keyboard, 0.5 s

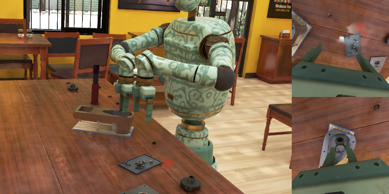R -58 550 1635, -2 100 -1, 41 0 -91, 33. L 25 491 1408, 0 100 0, 40 0 -92, 110. Base. Camera 1423, 2 29 96, 100 -8 0

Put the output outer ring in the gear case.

R> d6 f29 w3 k2 j5 x10
